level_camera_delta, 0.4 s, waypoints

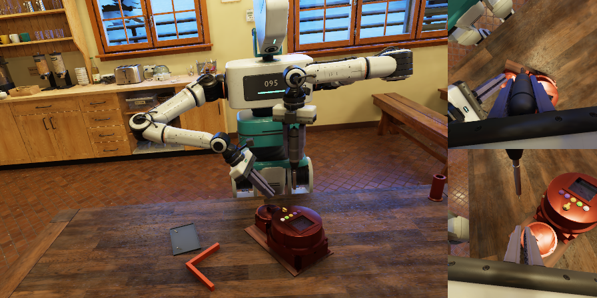R 108 592 925, 62 77 -14, -36 12 -92, 7. L 194 438 910, 0 100 0, 87 0 -50, 36. Base. Camera 718, -4 40 92, 100 10 0

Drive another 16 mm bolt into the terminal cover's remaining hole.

R402522495519508528501 L452533494500500501465 B499500500
